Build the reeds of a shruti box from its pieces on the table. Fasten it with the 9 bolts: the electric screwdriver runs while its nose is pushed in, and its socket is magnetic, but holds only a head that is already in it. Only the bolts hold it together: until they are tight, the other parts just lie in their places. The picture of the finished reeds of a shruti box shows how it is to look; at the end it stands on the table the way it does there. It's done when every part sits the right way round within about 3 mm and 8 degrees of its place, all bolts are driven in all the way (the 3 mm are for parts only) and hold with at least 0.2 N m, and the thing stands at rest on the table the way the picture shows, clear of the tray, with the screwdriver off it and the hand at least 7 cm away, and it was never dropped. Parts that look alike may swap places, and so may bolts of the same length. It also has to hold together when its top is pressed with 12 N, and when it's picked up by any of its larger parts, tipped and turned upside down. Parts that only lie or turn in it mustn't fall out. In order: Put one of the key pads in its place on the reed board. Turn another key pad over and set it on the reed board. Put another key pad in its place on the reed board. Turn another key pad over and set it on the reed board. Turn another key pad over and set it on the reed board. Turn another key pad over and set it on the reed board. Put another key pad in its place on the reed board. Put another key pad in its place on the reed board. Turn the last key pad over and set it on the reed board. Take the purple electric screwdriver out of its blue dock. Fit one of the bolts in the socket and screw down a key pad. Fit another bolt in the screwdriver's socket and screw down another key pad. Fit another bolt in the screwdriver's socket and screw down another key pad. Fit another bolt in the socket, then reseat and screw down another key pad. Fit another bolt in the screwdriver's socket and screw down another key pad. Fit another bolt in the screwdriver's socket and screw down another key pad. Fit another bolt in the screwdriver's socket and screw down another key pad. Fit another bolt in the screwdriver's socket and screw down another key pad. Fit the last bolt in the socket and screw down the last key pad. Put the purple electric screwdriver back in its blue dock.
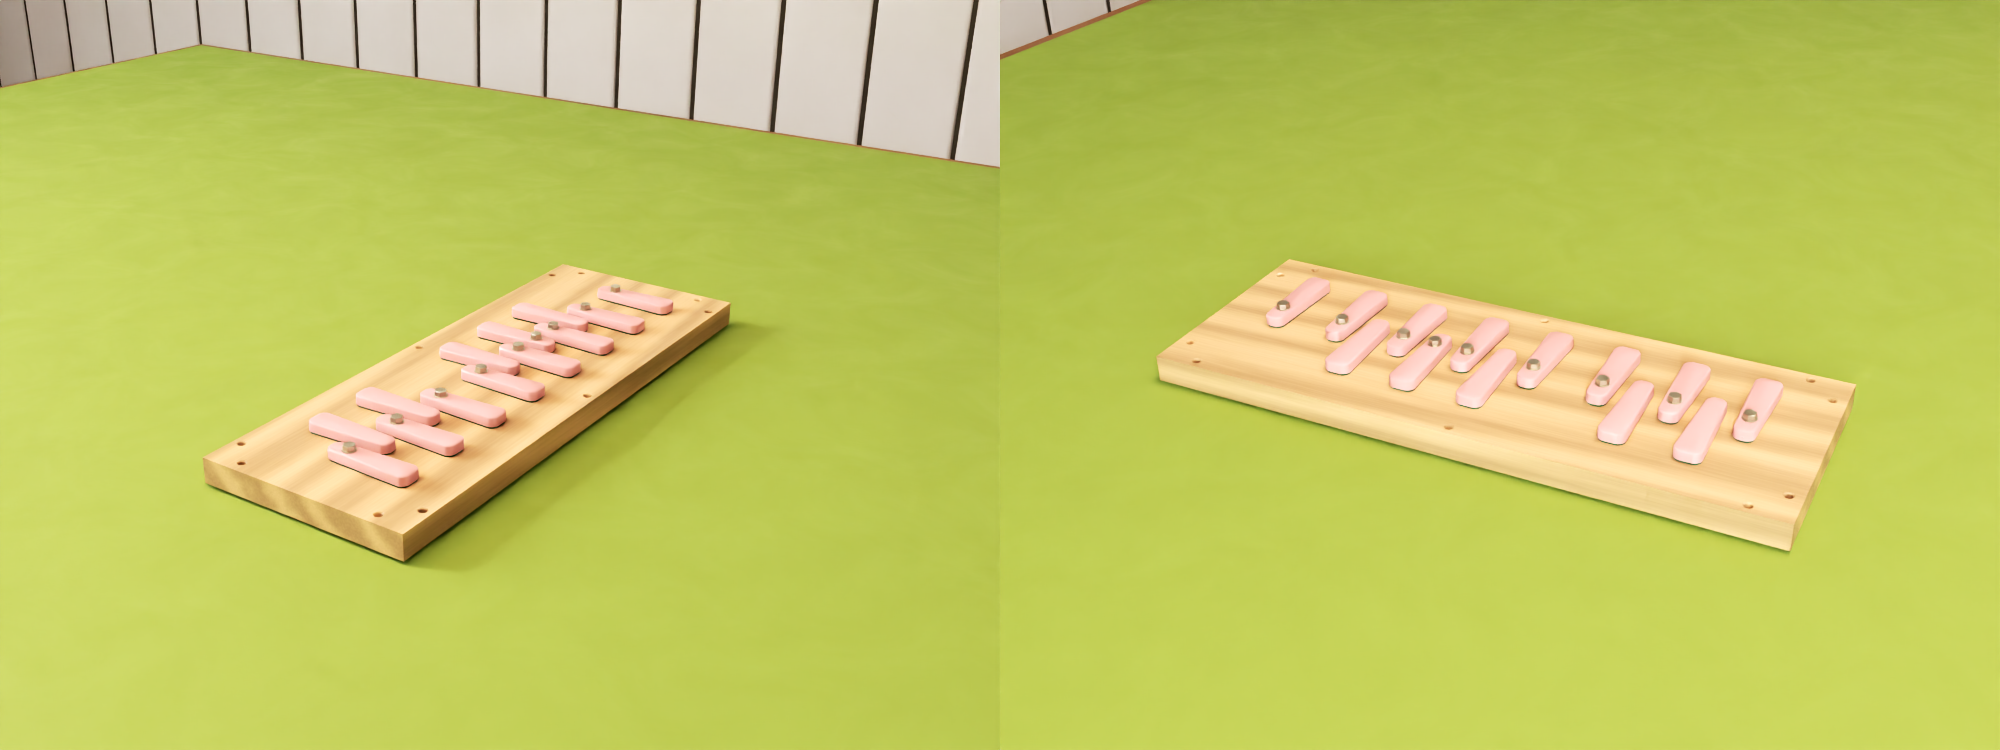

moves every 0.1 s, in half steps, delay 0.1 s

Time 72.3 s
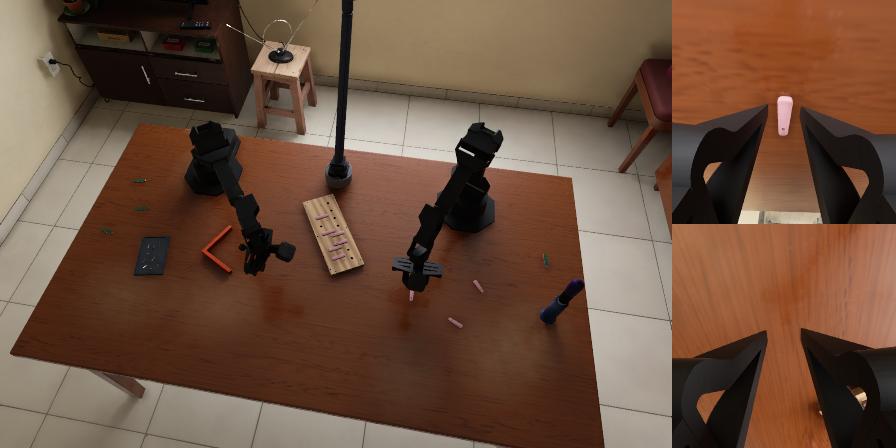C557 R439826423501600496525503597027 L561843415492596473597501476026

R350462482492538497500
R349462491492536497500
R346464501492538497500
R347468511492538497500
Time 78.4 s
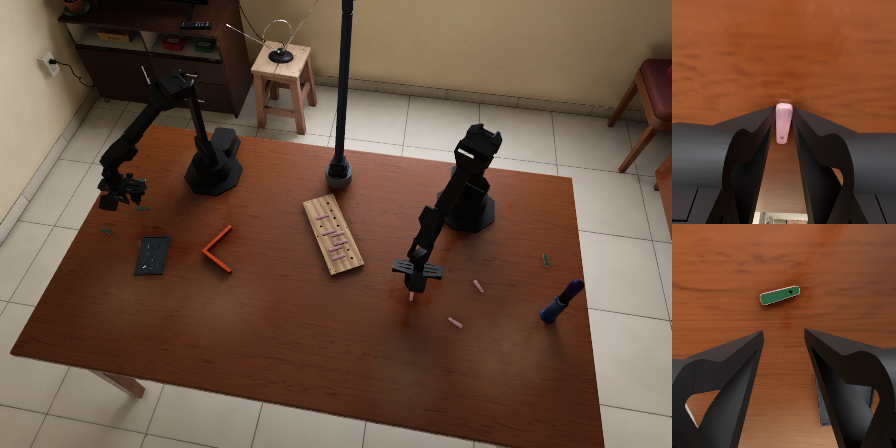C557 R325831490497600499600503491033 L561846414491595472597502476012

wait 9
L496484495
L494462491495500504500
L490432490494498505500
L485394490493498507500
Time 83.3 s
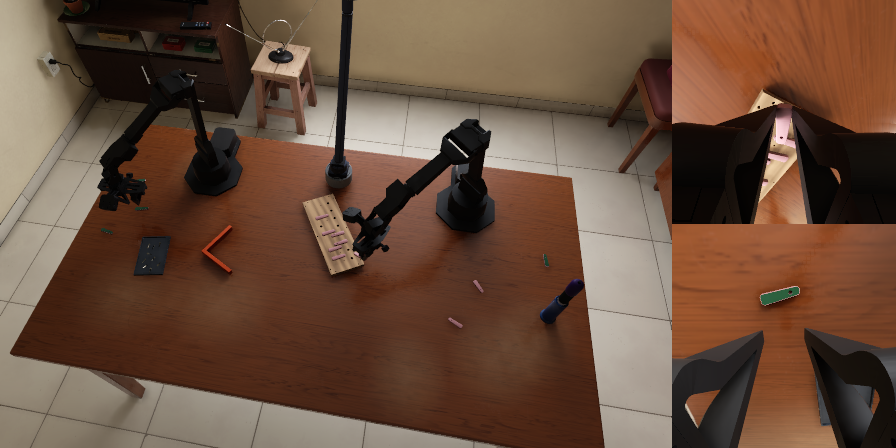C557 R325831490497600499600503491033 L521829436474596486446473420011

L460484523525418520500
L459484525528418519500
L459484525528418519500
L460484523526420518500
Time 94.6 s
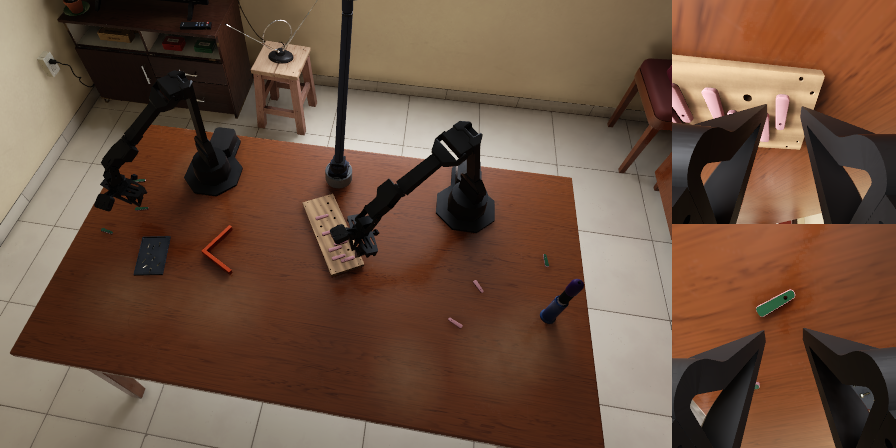C557 R325835492498600499591502458030 L516834444472595488534498406027

R503526517497582501500 L515448506498500506503
R503526517497582501500 L509458504
R505526518497582501497 L506464502498500506497
R502526518497580501500
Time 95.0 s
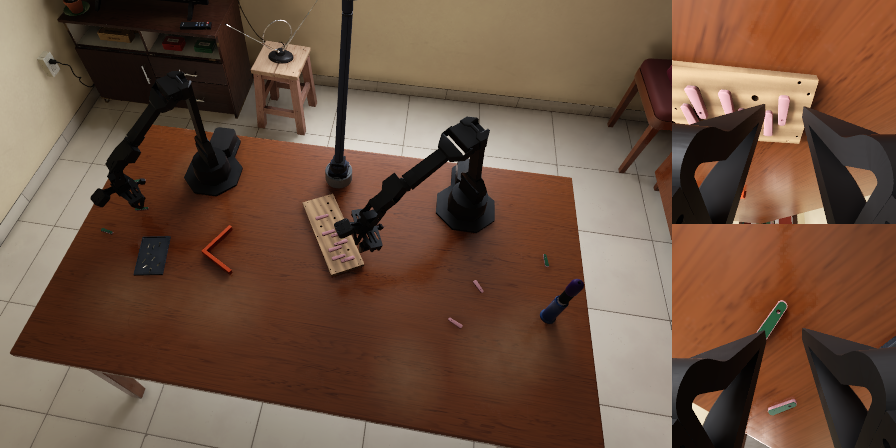C557 R327839494497600499562501422027 L518830446472595489534499406030

R503524517497578501500
R501520516497568501500
R502518511498558499500
R500514510498542499500
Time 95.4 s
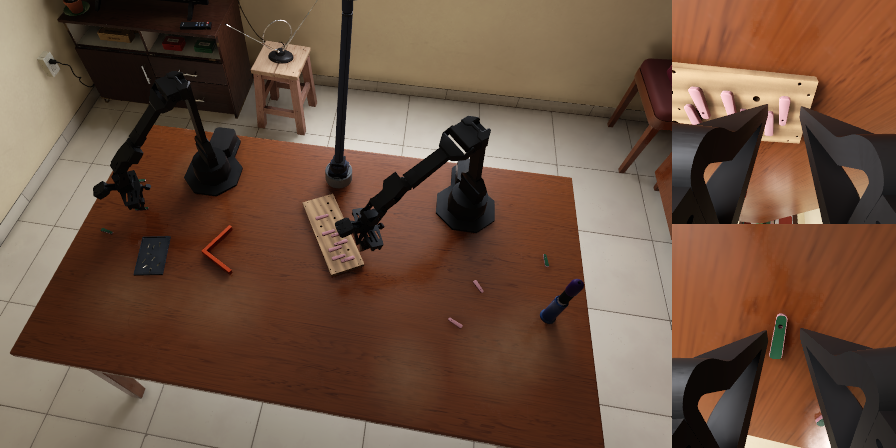C557 R327843497497600499526500404027 L518830446472595489534499406026

R502510508498532499503
R500506507497522501500
R499502504499516502496
R498500503
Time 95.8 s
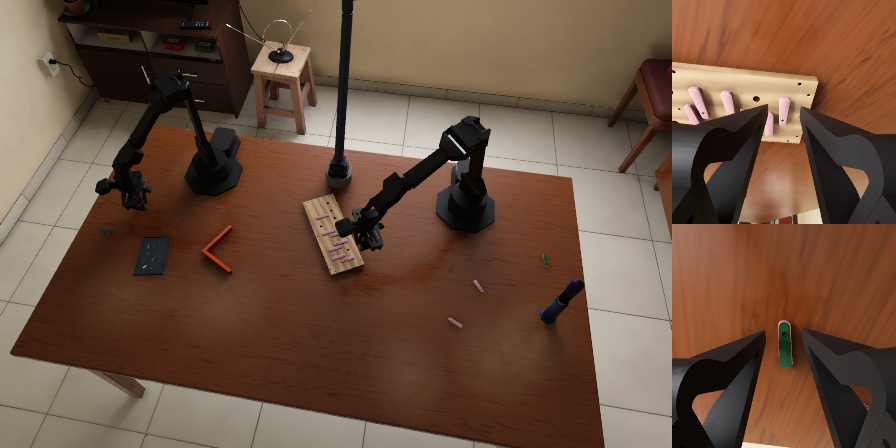C557 R328844497498600499513499401026 L518830446472595489534499406026

hold
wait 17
R498502499
R499506497
R501512496
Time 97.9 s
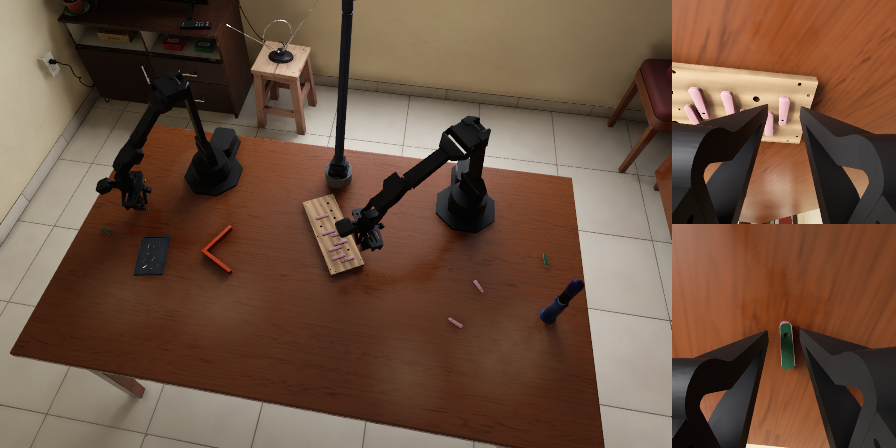C557 R328845498498600499511499401026 L518830446472595489534499406026

R502512497
R503508495
hold
hold
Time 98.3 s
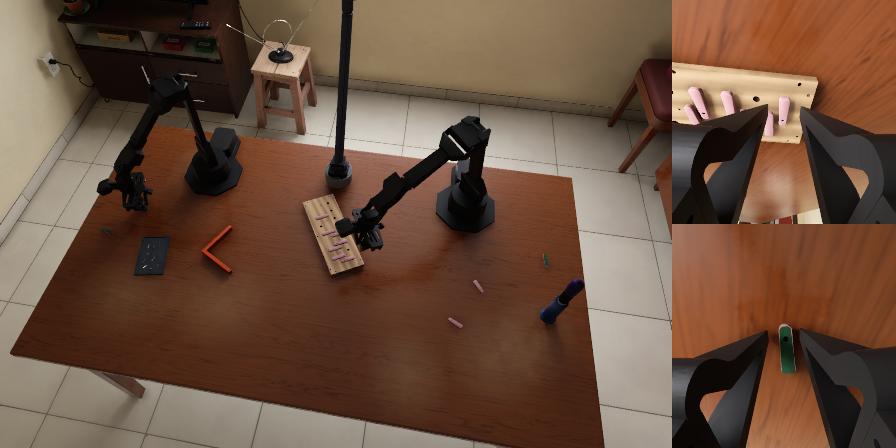C557 R328847498497600499510499400026 L518830446472595489534499406026

hold
hold
R499500497500500500474
hold
R499498497
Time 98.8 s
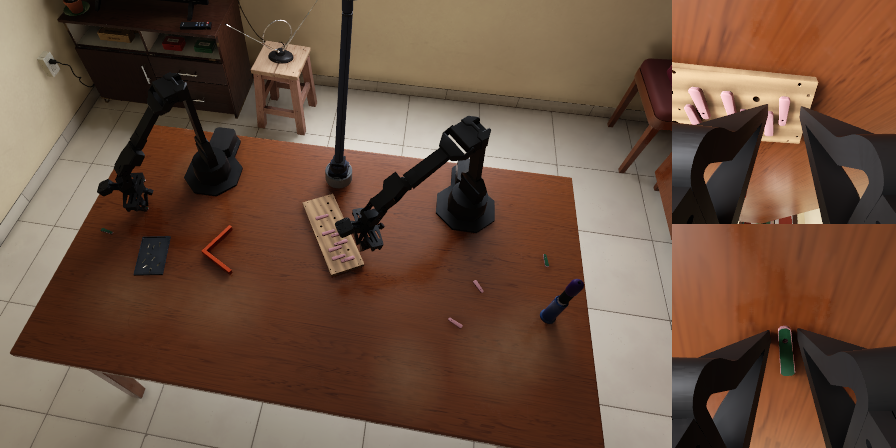C557 R328847497498600499510499401014 L518830446472595489534499406026

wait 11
L496474495
hold
hold
hold
hold
R498496499499500502500
R493482495498500503500 L495462494
R488460489495500507500 L493446493495500507500
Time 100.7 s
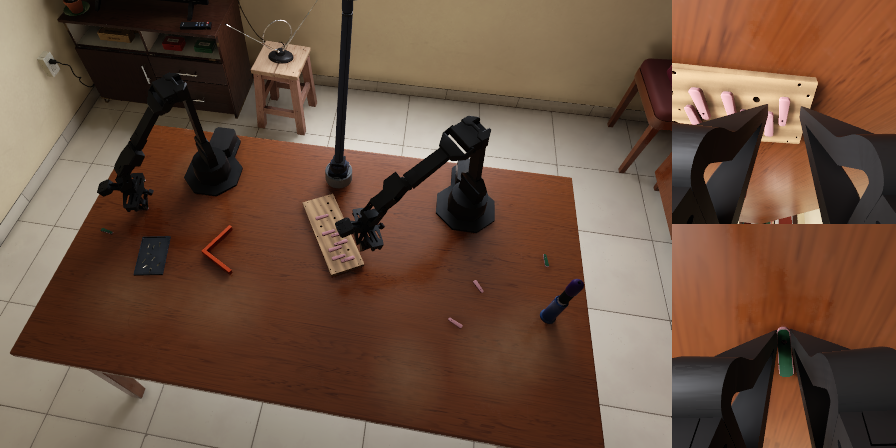C557 R328847497498600499510499401010 L519830446473596489534499406026

R486428488494500508500 L491420496497506508500
R482394488 L489396502500516510500
R487368487494498508500 L492418519508536510500
R494354484494496505500 L499462533516556509500
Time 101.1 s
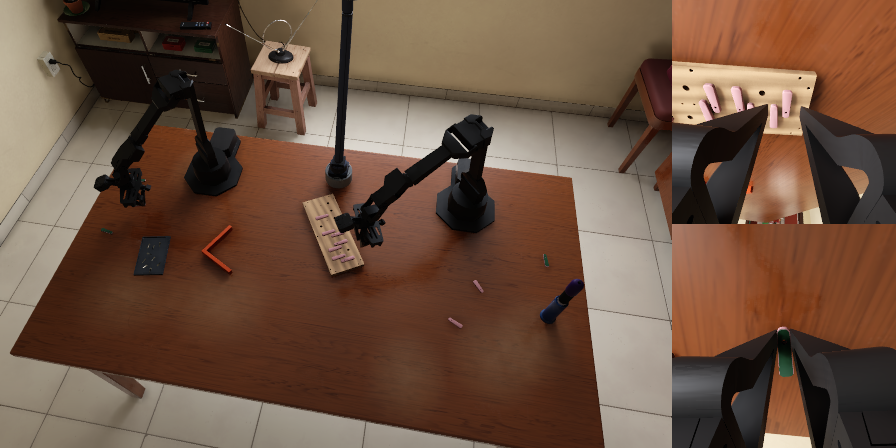C557 R328836497497600498510498401010 L519822448472596494525501403026

R516370460489486498500 L499496543520570514500
R539404425484474489500 L494508547521574522500
R563442395476464481500 L492512548521574529500
R578468376470458480500 L490506546518572537500
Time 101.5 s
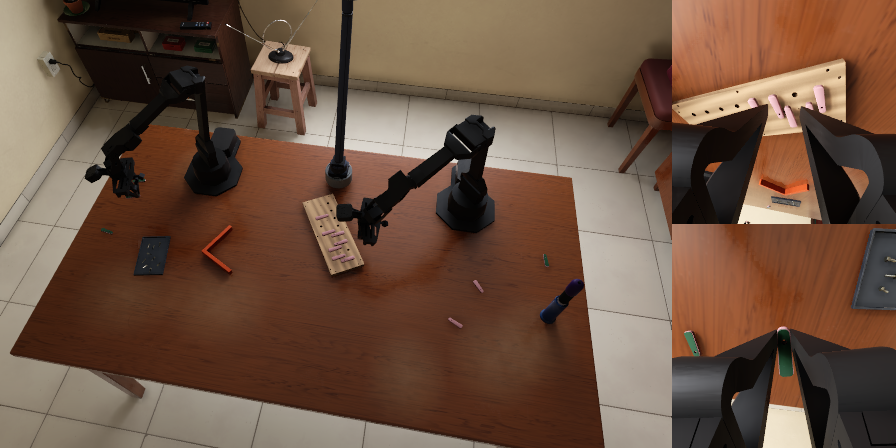C557 R333821489503600493520492402010 L518823455466593517481511402026

R587482373467458477500 L484496540514568546500
R594488373467458475500 L479488534510564553500
R602486376467458475500 L475482526505558559500
R609482381467460475500 L470476518502552564500
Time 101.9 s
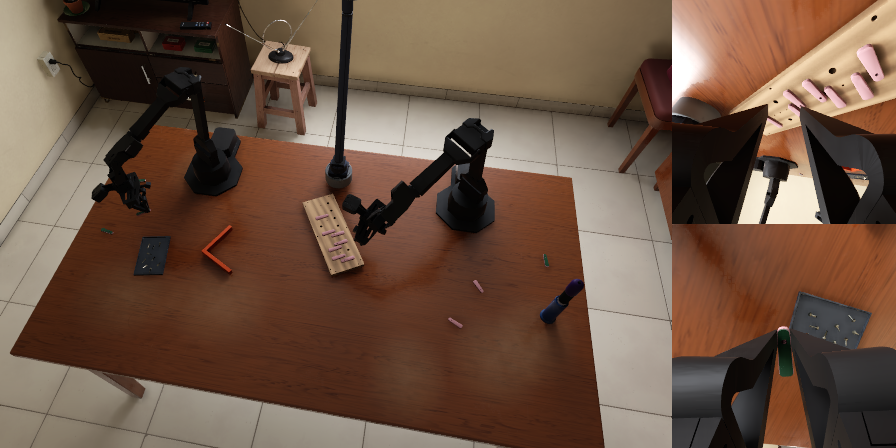C557 R348821471521596480539473412010 L516823461455581538442505419026

R616480388467460475500 L469470510496546570500
R621478394467462475500 L468464500491540574500
R625476399467464475500 L470460491484532576500
R627474403468464473500 L469456481479526580500
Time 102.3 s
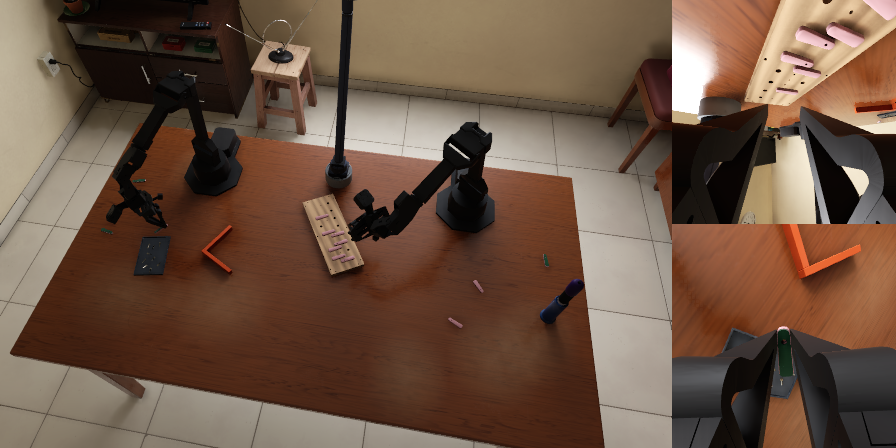C557 R367819456540587472551454428010 L511820463438562549426474438026

R632470411466466472500 L472454471472518580500
R634466418467466470500 L473454462467510579500
R639462428469468471500 L475452451462502576500
R645460434469470471500 L478452444458496575500
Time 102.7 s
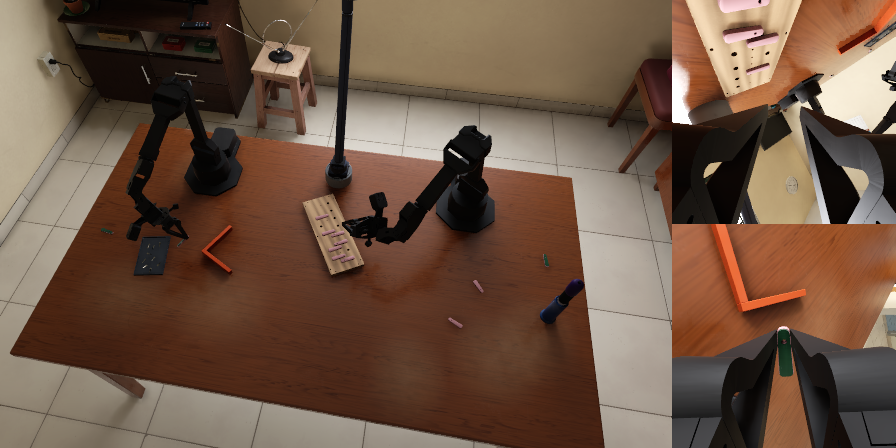C557 R388817444559575469555435447010 L507814458421540547440434455026

R649460442470472470500 L484452435453490572500
R649462449470472470500 L489454427448484569500
R650460455471474468500 L497454420444478564500
R649458459471476468500 L502456416443472558500
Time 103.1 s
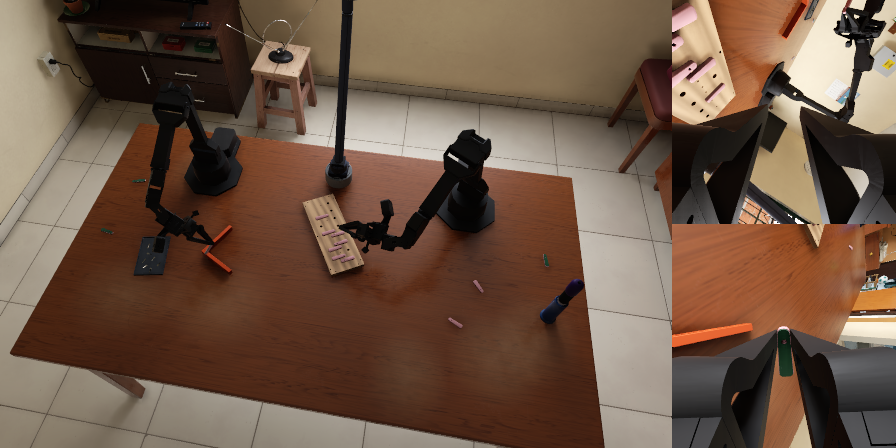C557 R411813437574560470550421465010 L505808448408519534473406478026

R652456466471478468500 L497458423447470549500
R653456474474480467500 L489462434454472539500
R656458481474482467500 L477468455468480529500
R656460488477482467500 L470474477
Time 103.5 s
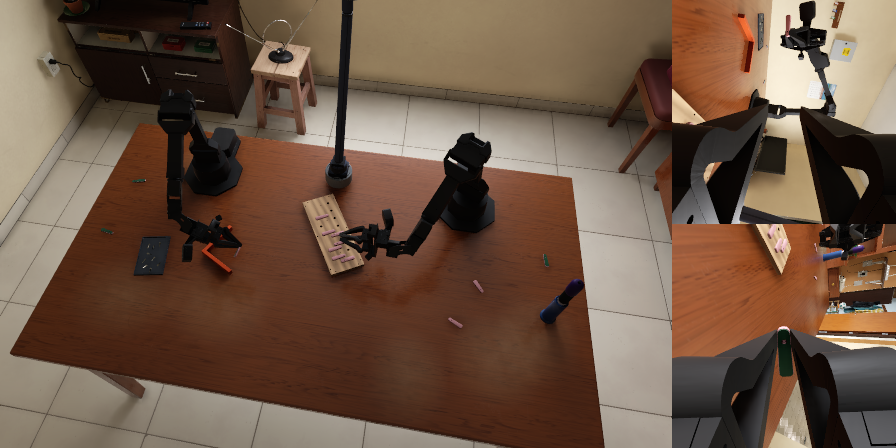C557 R435810434586543474539410482010 L504804438402504517496400502026

R656460496477484467500 L467478492
R656458503479486466500 L470478501
R653458511481488468500 L479480502497500505500
R650458518481490468500 L487482498
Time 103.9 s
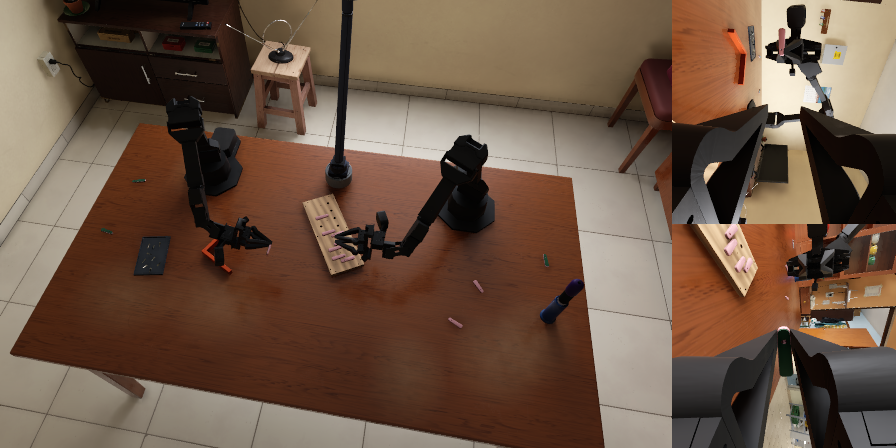C557 R459806435594526478525403494010 L500804438401502515499400504026

R646462528483492469500
R644464534486494471500
R632468537489496473500
R613472537491498477500
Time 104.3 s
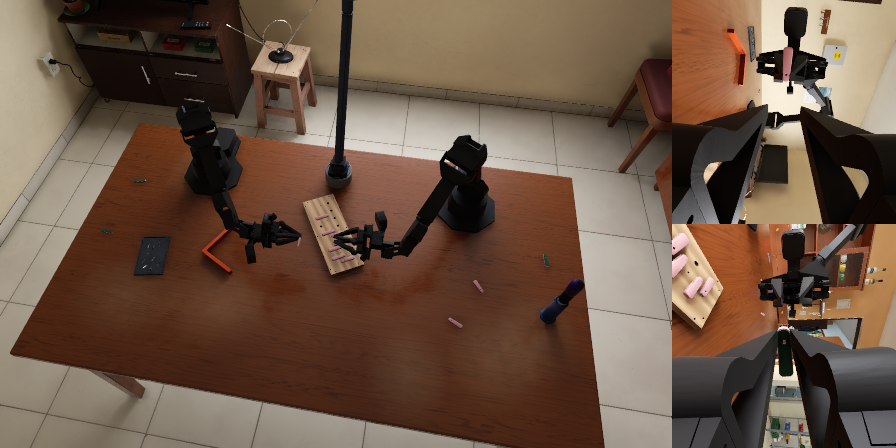C557 R481804440598511481511401501010 L500804437401502515499400504026

R586476527492498483500
R561478518493500485500
R539478507
R527478504
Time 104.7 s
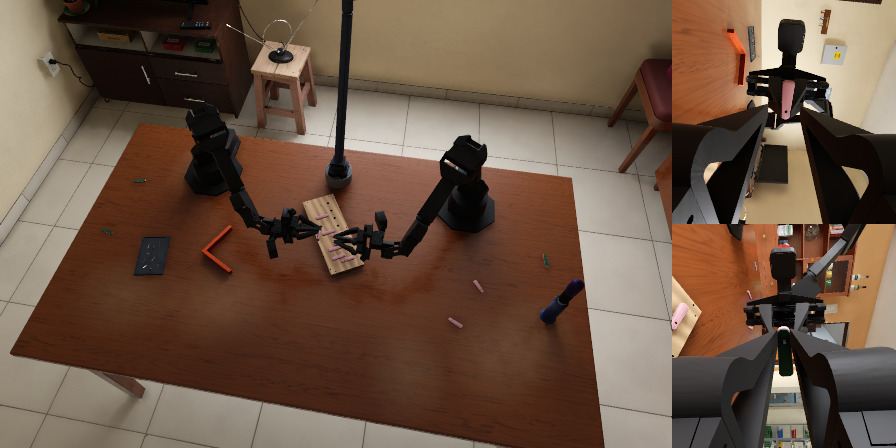C557 R492804445598504482504400503010 L500804437401502515499400504026

hold
R513476499495500494500
hold
hold
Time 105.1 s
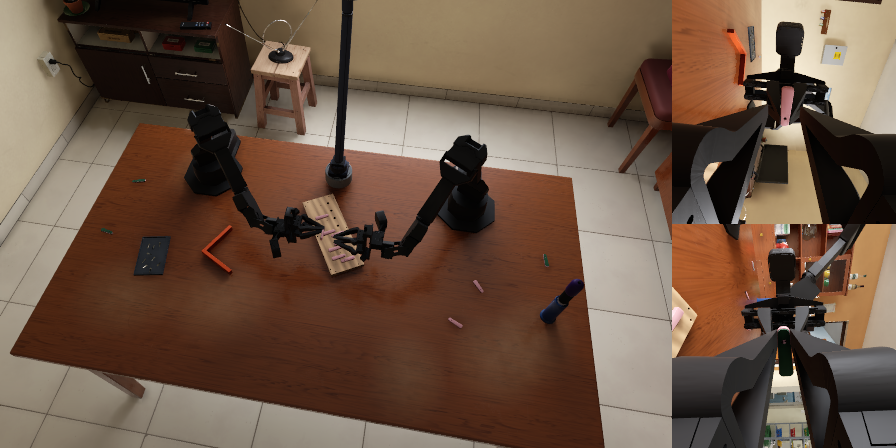C557 R493804445598503481504400503010 L500804437401502515499400504026

hold
hold
R507474500
R504472501
R502470501
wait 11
L487480498
L477480499495500504500
L466478501494500505500
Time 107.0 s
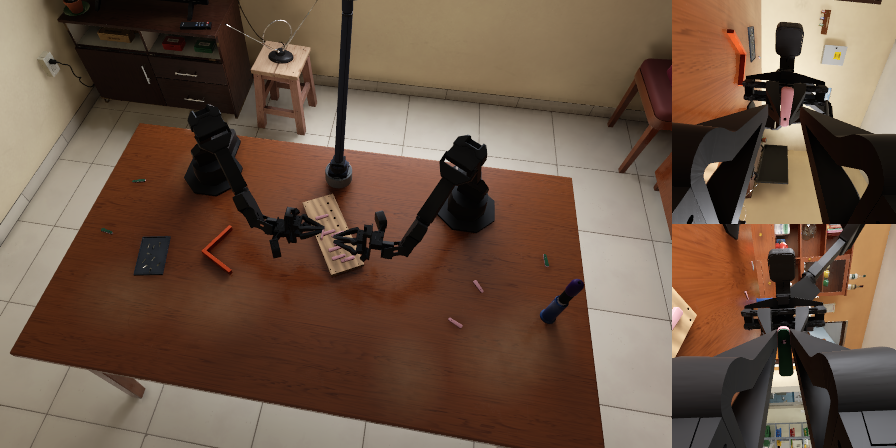C557 R493804445598503482504400503010 L499804437401502515499400504026

L462478503
L463476504494500505500
L470476501494500505500
L478476500
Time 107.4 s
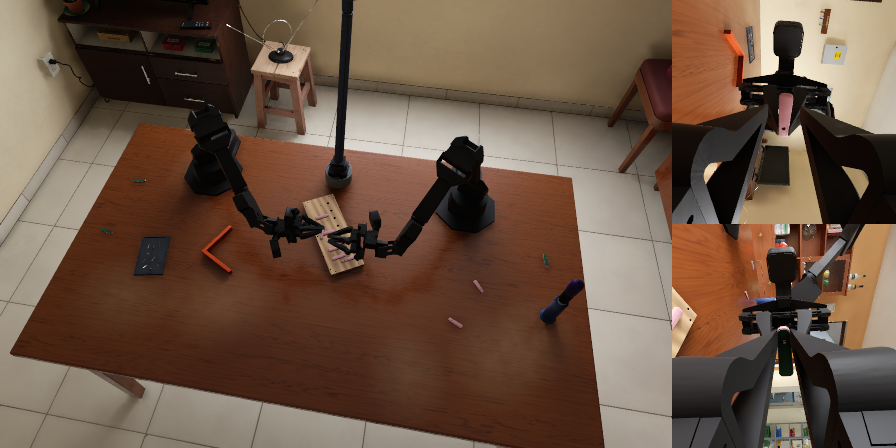C557 R493804445598503482504400503010 L495803438401502515499400506026

hold
hold
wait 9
L491480499
L487480501
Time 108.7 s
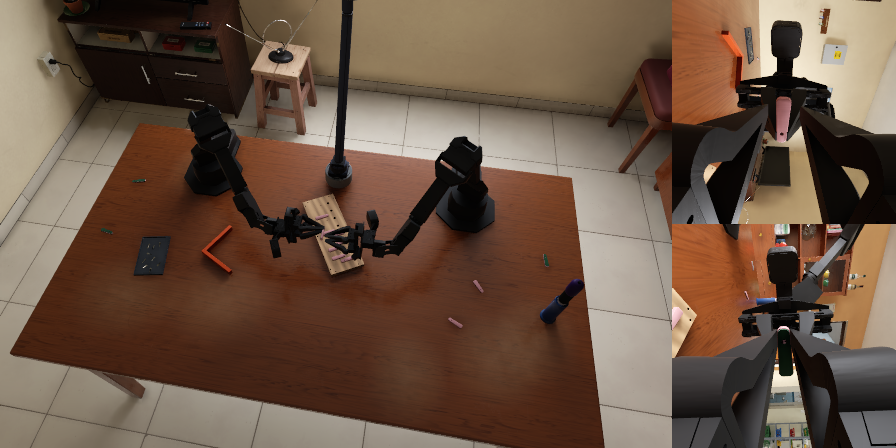C557 R493804445598503482504400503010 L494803438401502515499400506026

L484482501
L481482504
L481482504
L482482502
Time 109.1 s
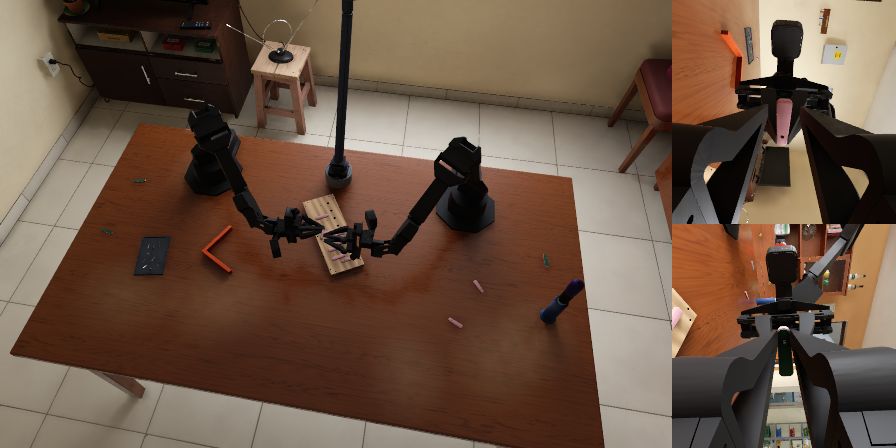C557 R493804445598503482504400503010 L492803438401502515499400506026

hold
hold
hold
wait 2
L493478500497500505474
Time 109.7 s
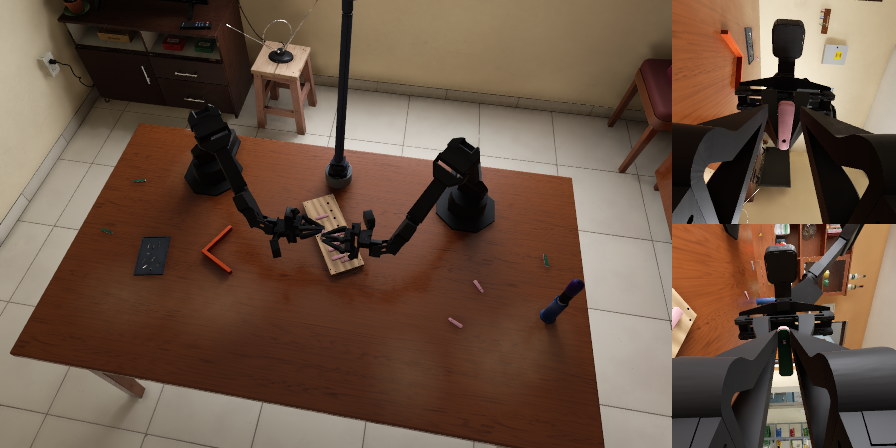C557 R493804445598503482504400503010 L491803438401502515499400506026

hold
hold
hold
hold
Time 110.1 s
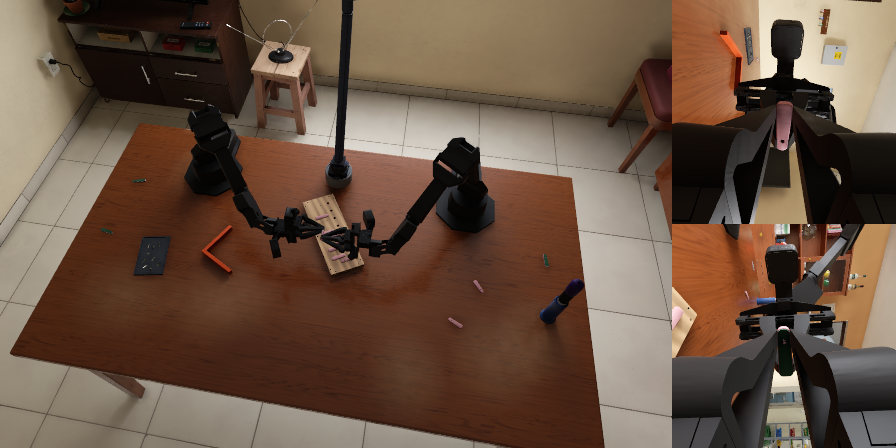C557 R493804445598503482504400503010 L491803438401502514499400506011

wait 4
L494480501497502505500
hold
hold
R503470499495500494518
hold
hold
hold
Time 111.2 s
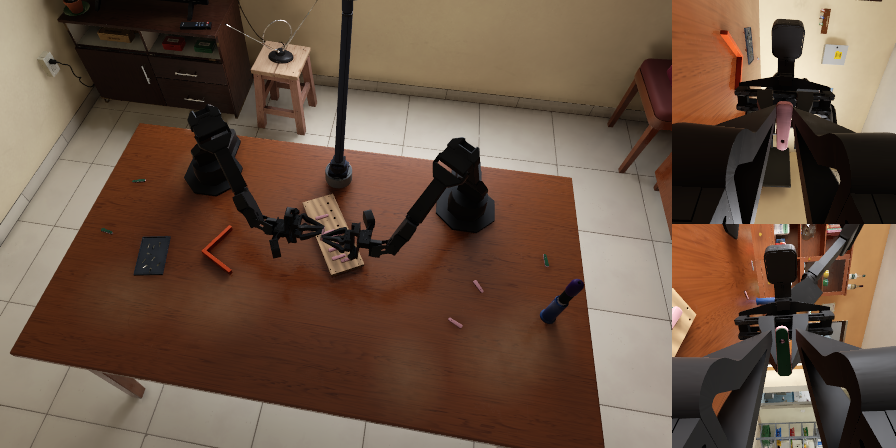C557 R493804445598503481503400503028 L491803438401502515499400506011

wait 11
R496472502 L500476500
R482470505 L516472499495500507500
R458470505493500495500 L533468501494504505500
R423470503491502499500 L555470509493510503500
